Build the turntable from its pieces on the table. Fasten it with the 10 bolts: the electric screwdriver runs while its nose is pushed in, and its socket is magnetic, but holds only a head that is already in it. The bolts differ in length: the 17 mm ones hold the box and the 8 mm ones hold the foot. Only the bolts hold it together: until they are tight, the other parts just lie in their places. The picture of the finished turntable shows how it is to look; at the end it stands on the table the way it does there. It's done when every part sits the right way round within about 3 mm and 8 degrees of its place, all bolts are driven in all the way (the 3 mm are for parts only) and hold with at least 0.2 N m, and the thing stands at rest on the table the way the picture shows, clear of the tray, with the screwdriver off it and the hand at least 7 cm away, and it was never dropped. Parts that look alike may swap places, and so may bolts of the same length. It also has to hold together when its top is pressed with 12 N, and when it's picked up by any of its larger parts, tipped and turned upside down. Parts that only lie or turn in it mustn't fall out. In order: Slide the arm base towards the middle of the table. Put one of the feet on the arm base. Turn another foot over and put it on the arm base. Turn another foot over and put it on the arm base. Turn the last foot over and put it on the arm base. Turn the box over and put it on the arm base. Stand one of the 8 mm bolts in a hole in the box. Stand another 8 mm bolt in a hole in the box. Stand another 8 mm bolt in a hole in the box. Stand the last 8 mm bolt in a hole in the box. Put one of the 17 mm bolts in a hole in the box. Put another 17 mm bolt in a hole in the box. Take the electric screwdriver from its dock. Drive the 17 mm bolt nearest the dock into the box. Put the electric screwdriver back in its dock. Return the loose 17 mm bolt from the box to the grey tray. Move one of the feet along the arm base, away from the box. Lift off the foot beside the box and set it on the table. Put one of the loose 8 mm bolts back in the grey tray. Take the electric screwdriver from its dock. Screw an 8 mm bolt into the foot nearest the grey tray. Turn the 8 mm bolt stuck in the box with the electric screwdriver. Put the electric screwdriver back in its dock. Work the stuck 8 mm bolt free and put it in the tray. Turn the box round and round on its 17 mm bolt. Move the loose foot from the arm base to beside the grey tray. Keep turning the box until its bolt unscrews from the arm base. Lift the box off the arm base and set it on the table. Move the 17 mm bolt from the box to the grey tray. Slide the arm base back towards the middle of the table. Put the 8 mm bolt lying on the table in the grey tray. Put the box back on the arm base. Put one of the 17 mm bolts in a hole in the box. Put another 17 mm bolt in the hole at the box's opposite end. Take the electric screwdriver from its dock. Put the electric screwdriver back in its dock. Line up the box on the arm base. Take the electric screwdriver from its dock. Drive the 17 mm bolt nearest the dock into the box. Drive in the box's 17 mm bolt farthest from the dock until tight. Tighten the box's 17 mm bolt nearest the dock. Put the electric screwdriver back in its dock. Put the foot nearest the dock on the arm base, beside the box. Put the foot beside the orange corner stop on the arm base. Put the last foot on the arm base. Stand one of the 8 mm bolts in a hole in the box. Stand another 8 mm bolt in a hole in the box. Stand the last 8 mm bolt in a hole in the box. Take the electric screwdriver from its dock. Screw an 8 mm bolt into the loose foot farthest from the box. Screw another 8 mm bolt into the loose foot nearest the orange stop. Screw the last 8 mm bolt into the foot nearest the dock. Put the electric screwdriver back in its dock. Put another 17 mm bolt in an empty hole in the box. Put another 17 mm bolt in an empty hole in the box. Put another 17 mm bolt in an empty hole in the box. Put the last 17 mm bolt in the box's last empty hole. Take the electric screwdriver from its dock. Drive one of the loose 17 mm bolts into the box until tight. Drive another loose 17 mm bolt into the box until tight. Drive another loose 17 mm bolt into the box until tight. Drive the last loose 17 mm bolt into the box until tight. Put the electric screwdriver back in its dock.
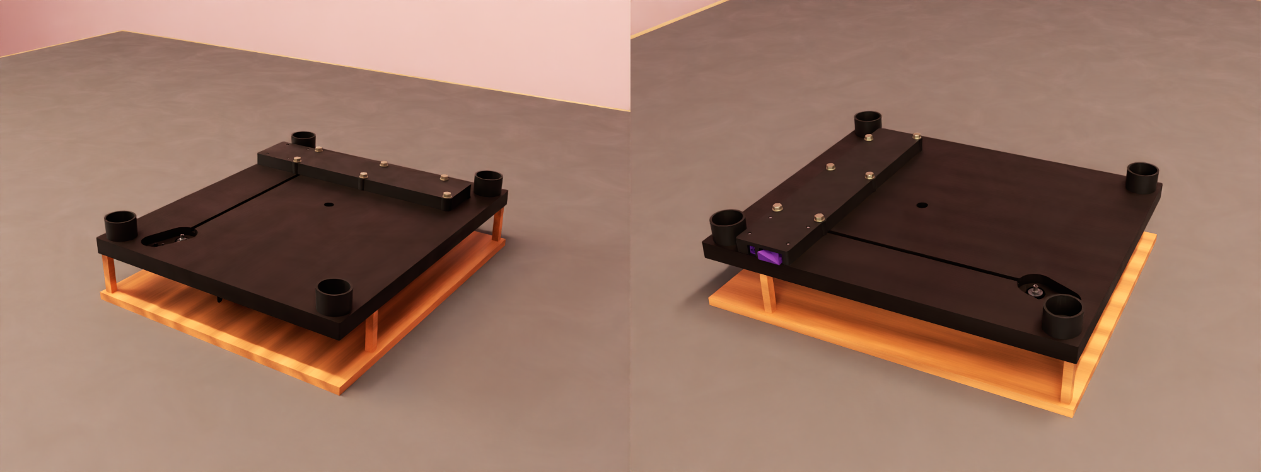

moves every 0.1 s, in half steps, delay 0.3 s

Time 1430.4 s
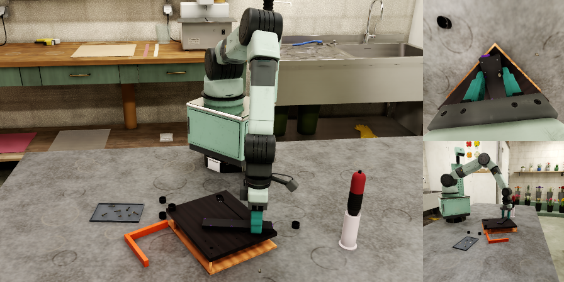C524 R535666479500600501491501400041e538544529

hold
hold
hold
hold
